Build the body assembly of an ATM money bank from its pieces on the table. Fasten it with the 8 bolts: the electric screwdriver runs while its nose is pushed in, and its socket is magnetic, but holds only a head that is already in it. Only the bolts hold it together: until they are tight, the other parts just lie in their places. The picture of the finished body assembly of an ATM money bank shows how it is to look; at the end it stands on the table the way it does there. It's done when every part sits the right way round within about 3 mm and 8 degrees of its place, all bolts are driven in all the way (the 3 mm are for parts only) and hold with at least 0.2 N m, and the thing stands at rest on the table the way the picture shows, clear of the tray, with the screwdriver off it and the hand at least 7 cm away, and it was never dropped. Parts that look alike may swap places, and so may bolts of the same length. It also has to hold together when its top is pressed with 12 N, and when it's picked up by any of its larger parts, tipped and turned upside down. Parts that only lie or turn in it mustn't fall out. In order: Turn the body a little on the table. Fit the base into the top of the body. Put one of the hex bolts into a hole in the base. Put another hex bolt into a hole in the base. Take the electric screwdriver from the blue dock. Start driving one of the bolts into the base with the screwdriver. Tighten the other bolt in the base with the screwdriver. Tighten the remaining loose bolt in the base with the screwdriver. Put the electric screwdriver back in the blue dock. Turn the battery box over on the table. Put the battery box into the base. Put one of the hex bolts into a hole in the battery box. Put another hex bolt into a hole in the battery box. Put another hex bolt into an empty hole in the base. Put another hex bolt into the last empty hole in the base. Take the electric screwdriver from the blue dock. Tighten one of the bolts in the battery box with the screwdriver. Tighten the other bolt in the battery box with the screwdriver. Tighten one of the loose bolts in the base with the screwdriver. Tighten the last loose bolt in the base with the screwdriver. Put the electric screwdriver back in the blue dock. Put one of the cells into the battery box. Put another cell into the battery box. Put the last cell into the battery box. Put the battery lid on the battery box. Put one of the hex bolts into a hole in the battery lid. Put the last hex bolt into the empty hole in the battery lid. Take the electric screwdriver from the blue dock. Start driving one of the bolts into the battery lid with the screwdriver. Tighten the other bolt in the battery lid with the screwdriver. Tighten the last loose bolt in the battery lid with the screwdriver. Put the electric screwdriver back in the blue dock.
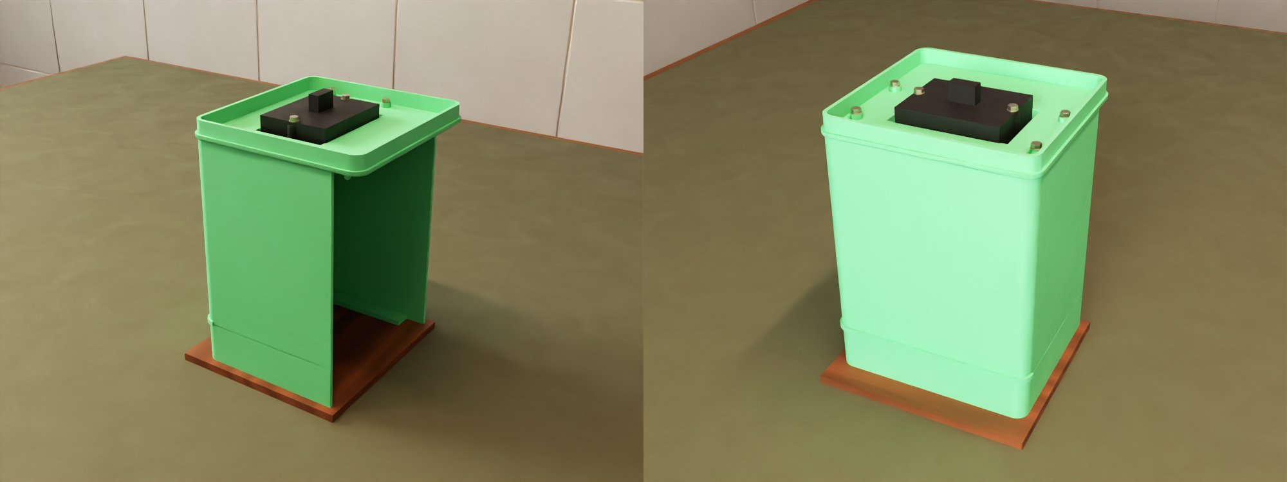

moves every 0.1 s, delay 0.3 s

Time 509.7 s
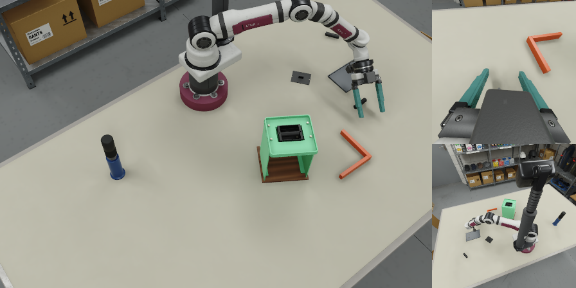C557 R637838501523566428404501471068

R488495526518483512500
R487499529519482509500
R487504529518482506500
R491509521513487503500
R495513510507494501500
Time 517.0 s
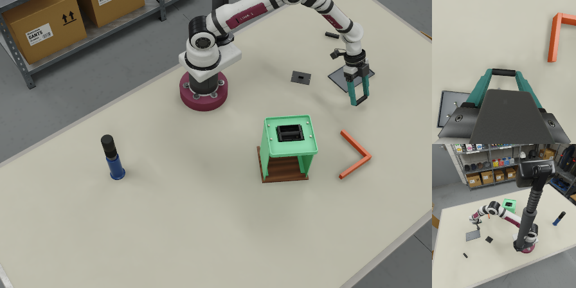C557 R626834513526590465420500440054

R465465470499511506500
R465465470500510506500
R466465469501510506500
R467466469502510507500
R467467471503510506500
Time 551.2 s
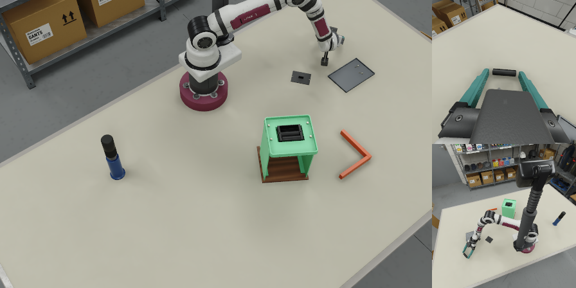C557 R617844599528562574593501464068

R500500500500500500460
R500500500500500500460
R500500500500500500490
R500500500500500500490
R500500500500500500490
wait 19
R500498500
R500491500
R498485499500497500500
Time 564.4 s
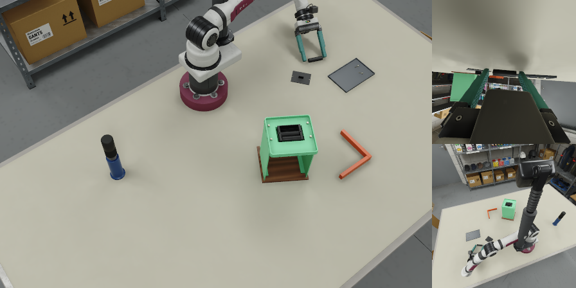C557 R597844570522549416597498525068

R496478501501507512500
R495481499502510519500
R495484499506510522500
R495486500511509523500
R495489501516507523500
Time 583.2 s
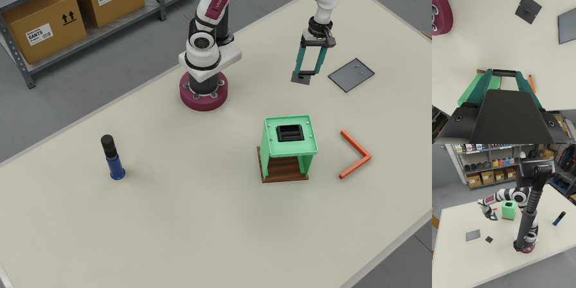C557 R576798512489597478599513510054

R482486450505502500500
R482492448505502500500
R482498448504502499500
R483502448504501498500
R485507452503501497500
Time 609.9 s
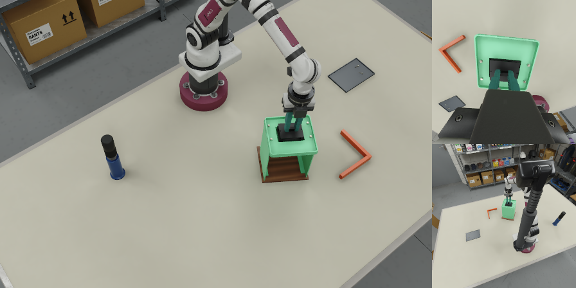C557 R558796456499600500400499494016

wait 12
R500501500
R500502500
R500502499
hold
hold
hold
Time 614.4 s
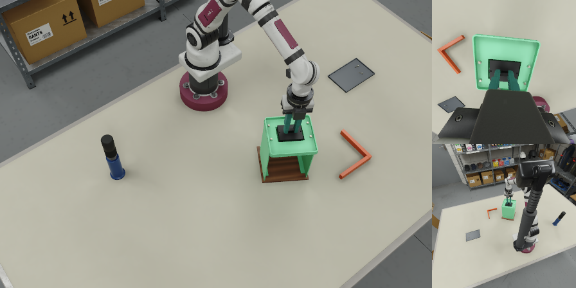C557 R558797456499600501400499494016

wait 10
R500501500500501500515
hold
hold
hold
R500499500
R500494500
R500489501
R500486501
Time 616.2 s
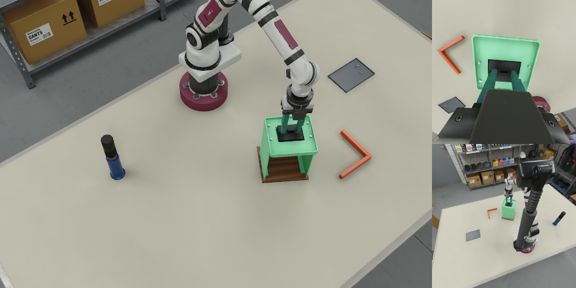C557 R558797456499600501400499494031

R499486501
R500491500
R500497500
hold
hold
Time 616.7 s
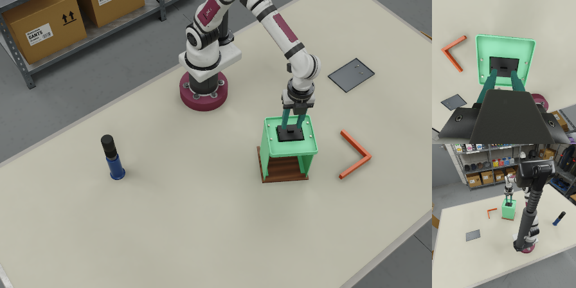C557 R558791456499600500400499494031

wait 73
R501499502500498500480
R502498508500495500500
R505497518500490500500
R509495532500483500500
R514493543500477500500
R518495549501474500500
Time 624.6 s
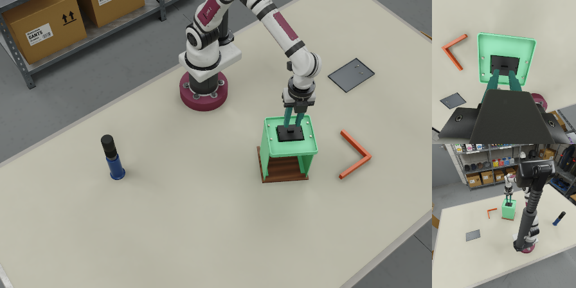C557 R558791458499600500401499489012

R522500552501473500500
R526504552501473500500
R529508549502474500500
R530514547502475500500
R531519543502477500500
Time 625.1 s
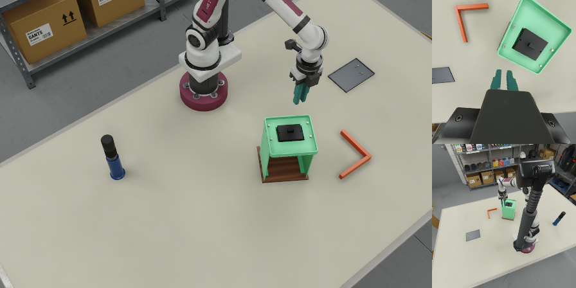C557 R568789482499600499414498449011

R533522541502479500500
R535524539501480499500
R535527539501480499500
R535527538502481499500
R535527538502481499500
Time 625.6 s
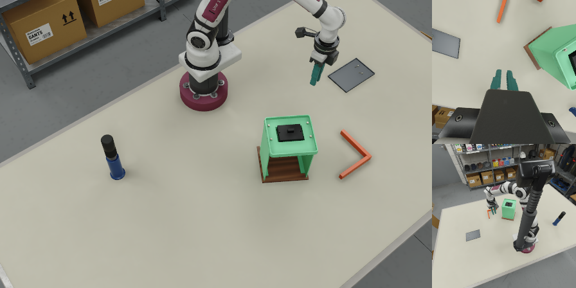C557 R584798504497600499443498418011

R535526538501481498500
R536526539501480498500
R537526539501480498500
R538526539502481499500
R537526538502481499500
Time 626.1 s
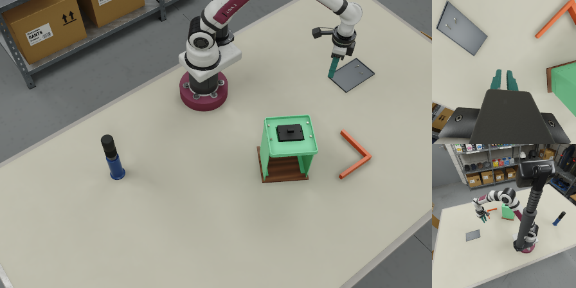C557 R602812524497600499474498403011

R536527539501481498500
R535528539501481498500
R535529538501481498500
R533528534501482498500
R528525528501485499500
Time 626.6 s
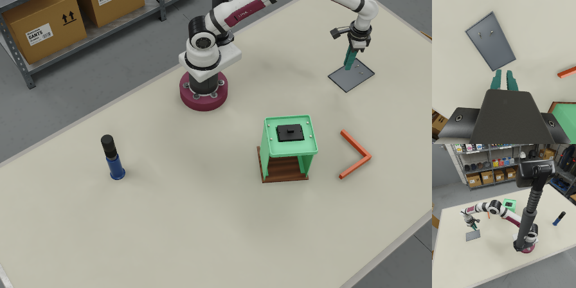C557 R621825544497600498509499400011

R521523521502489499500
R512521512502494498500
R506517505501497498500
R503509502
hold
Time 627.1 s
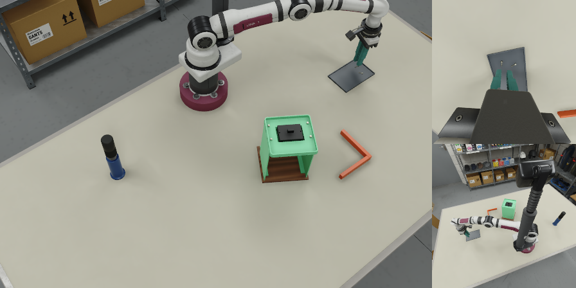C557 R634838559497600499535500406011

hold
hold
hold
hold
hold
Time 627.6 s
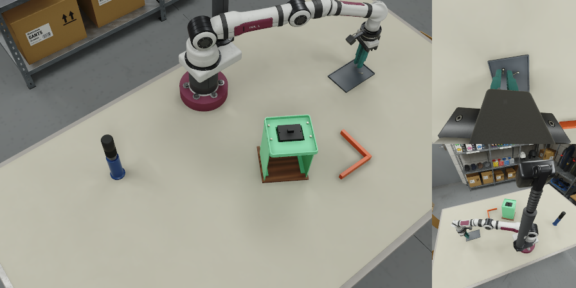C557 R635842559499600499536500407011

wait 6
R500504501500499500500
R499507501
R499508501501499499500
R499507500501499499500
R500505500
hold
hold
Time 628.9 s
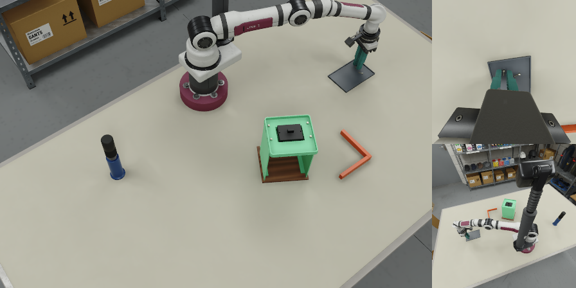C557 R635845560500600500537500407011

R500501500500500500488
hold
hold
hold
hold
hold
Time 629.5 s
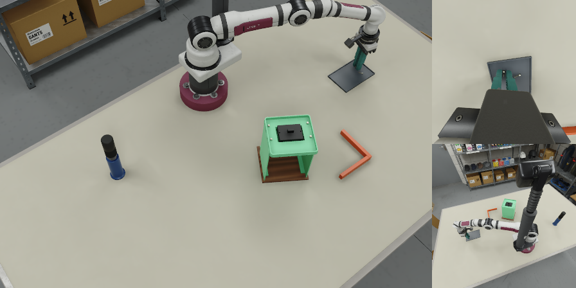C557 R635845560500600500537500407006

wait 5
R500498500
R500493501500502500500
R500490501500508500500
R499493500500517501500
R499497499500525501500
R499499500500529500500
R498500500500531500500
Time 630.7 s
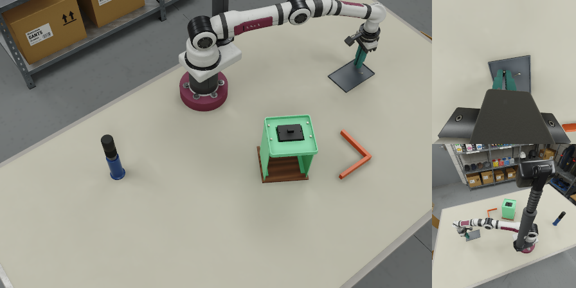C557 R635843560500600500533500406006

R498500500500531500500
R499500499500531500500
R499500500500531500500
R499500500500531500500
R499500500500531500500
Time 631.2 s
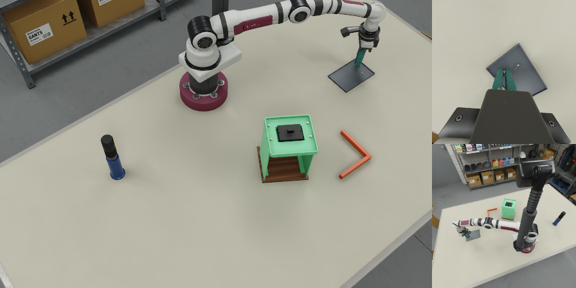C557 R634842560499600500482500402006

R498500499500531500500
R498500499500532500500
R499500499501532500500
R499500500501531501500
R499499500500531501500
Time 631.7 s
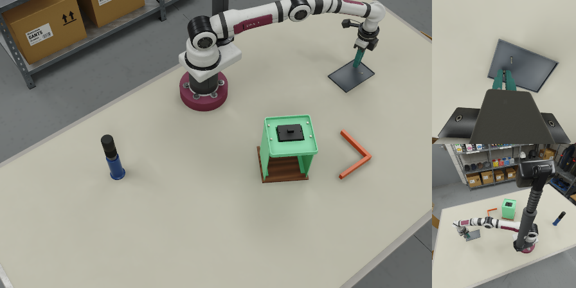C557 R633842559500600501428500431006

R499499499500531500500
R499500499500531500500
R500500499500529500500
R499502499500525500500
R499504500500518500500
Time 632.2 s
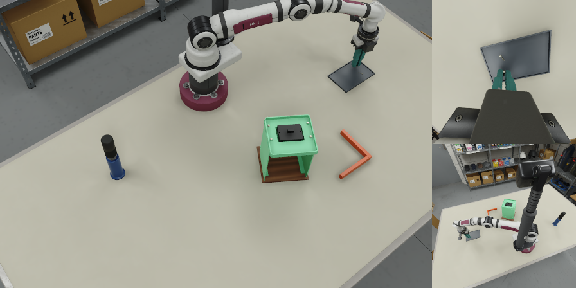C557 R632842559500600502402500481006

R500506500500510500500
R500507500500504500500
R500505500500502500514
R500503500500500500506
hold
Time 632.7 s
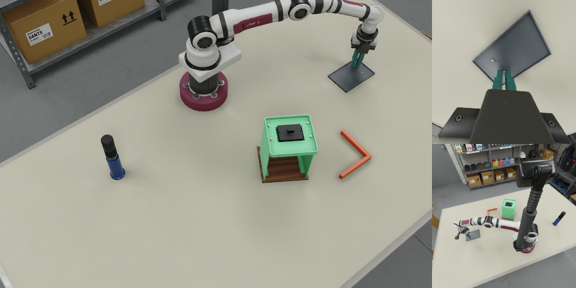C557 R632844559500600501401500515006

hold
hold
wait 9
R500495500
R499489500
R498484501507500503500
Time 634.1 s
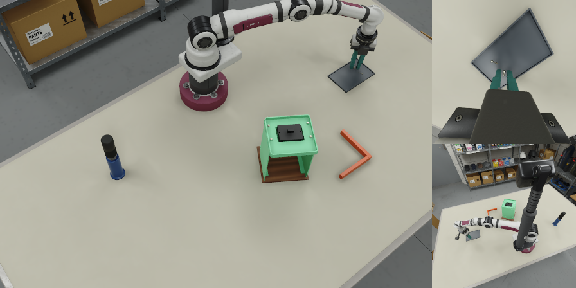C557 R632845559500600501401500515012

R498481501517498506500
R498485500525497505500
R498493501530497502500
R499499501533499499500
R499503500533500497500
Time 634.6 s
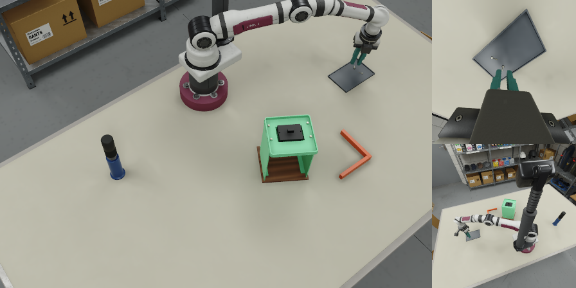C557 R631838559495597522401492512012

R501505499531502494500
R502506498527505492500
R502506497520507492500
R502504498513506494500
R502502498506504497500
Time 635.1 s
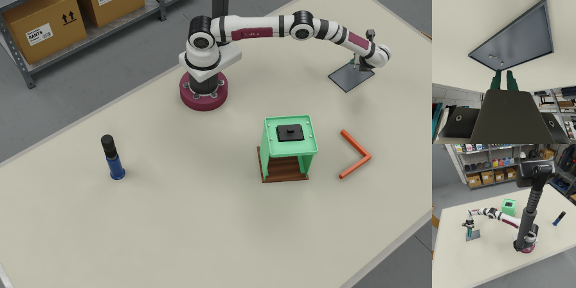C557 R631839559502572569401494509012

R501501499502502499500
hold
hold
hold
hold
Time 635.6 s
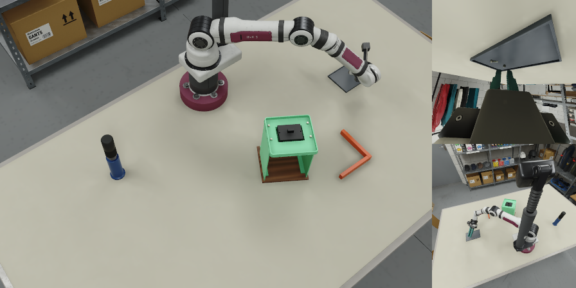C557 R632840559511563577401499515012

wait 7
R500504500500502500500
R500508500500504500500
R500508500
R500507500
R501504500500501500500
hold
hold
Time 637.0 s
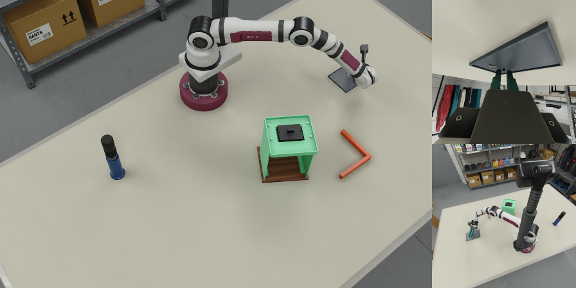C557 R632844559514563576402499519012

R500500501500500500488
hold
hold
hold
hold
hold
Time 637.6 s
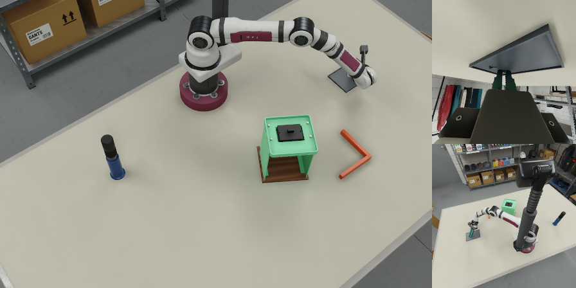C557 R632844559514563576402499520006

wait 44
R500498499
R500492499
R497483495499499501500
R490474485498497503500
R483469475497496506500
R476468467495496509500
R473468463493496510500
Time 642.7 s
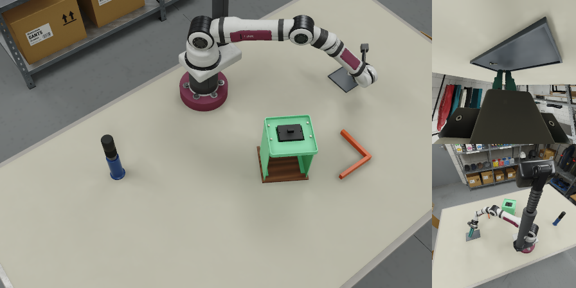C557 R631839557513564576402498519006

R473468461491497511500
R474469460490498513500
R474470459490499514500
R474471458489501514500
R474470459487503514500
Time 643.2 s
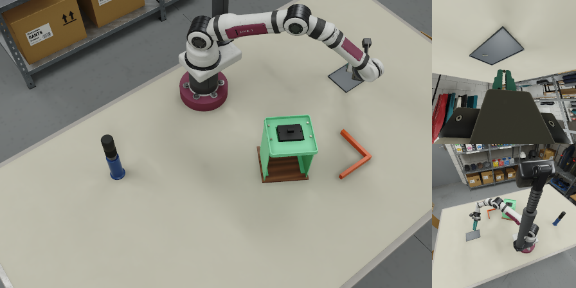C557 R619822539500573568402486516006

R474469459486505514500
R474469459486507514500
R474470459486509514500
R474470459485511514500
R474470458484513514500
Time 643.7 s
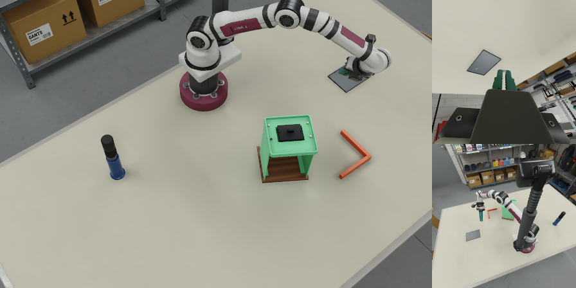C557 R605806518486584552409468527006

R473471457483516514500
R472474456482519513500
R471477454481521513500
R471482454480521514500
R471490455479521515500
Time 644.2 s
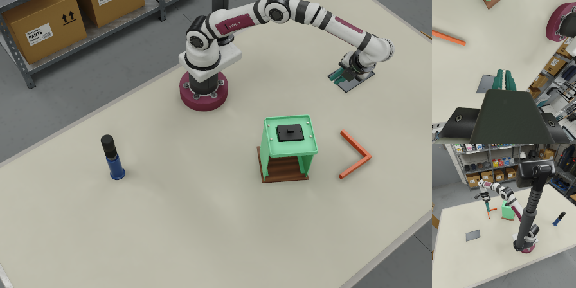C557 R593792498476591535426460554006

R472498456479521514500
R473507457478521513500
R474514458477521513500
R476517460478519511500
R480516466481515508500
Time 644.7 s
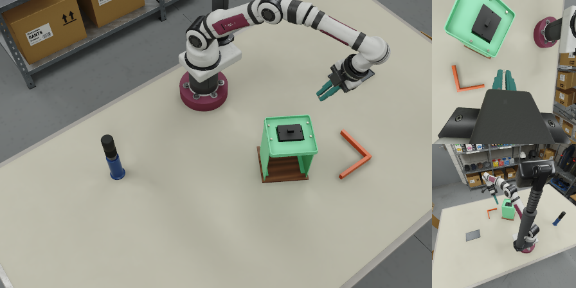C557 R577785473463592513466474590006

R488515479488508505500
R495512490494503502500
hold
R500501499499501500500
hold
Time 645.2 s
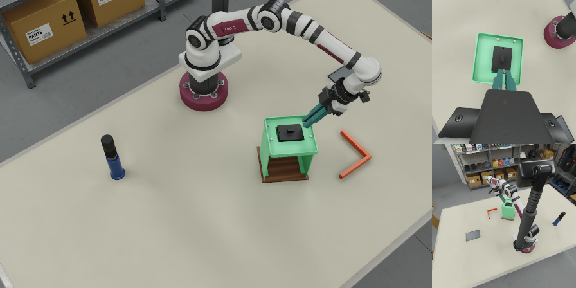C557 R567793457450587497493499600006

hold
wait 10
R500501500
R499504499
R499507499
R499506499
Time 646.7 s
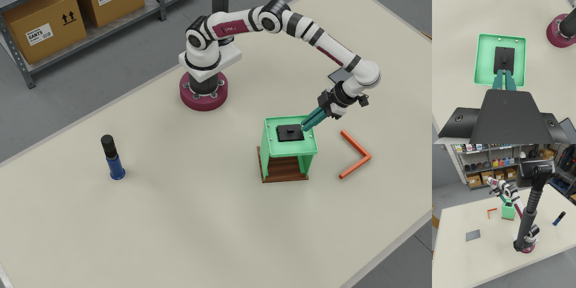C557 R567794457450587497494501600006

hold
R500500500
hold
hold
hold
R500499500
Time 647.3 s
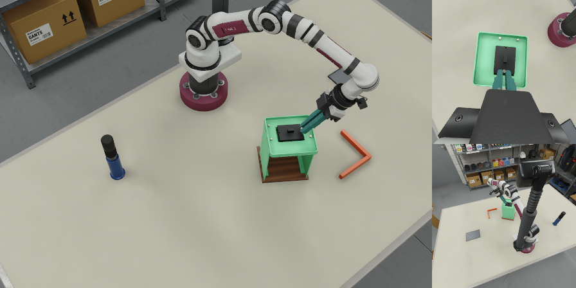C557 R567796457450587497494501600006

R501498500
hold
hold
R500500501
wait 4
R499501500
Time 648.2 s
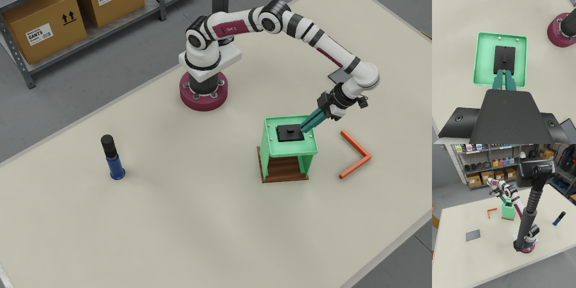C557 R567795457450587497494501600006

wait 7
R500502499
R500504500
R500503500
hold
hold
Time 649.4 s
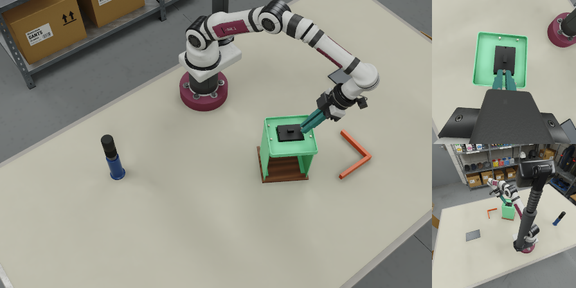C557 R567796457450587497494501600006

hold
hold
hold
R500502500
R500505500
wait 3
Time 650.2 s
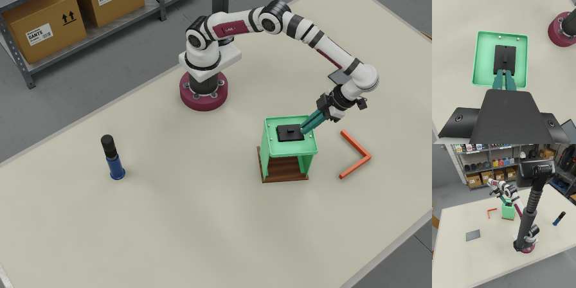C557 R567797457450587497494501600006

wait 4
R500501500
hold
hold
R500500501
hold
hold
hold
R500501500500500500514
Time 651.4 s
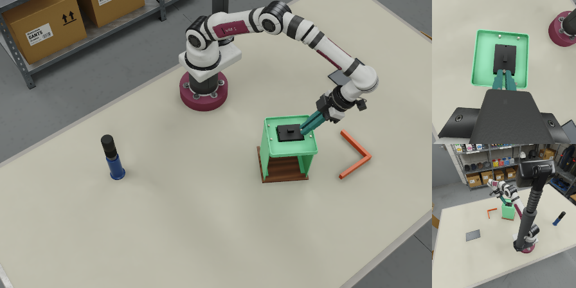C557 R567798457450587496494501600006

R500501500500500500509
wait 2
R500499500
R503494500
R505488501
R506485500
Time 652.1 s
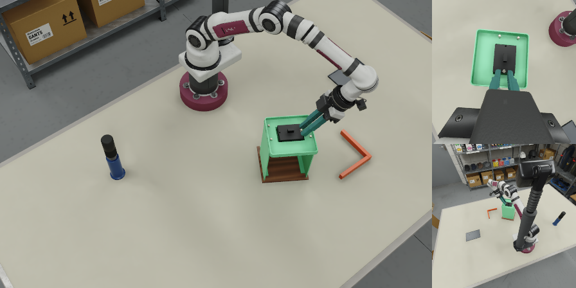C557 R567798457450587496494501600015

R506485500
R504491500
R501497500
hold
hold
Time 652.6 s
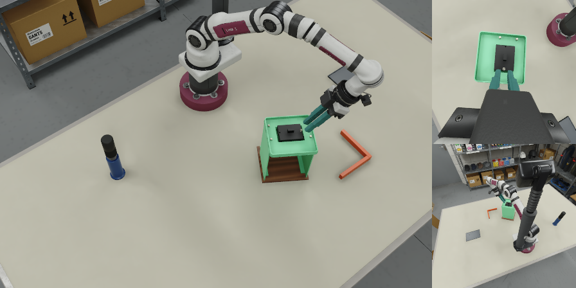C557 R570792457450587496494501600015

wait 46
R501499502501498500497
R504497506502495499500
R508495512504489498507
R514494521507482498500
R519495528509476497500
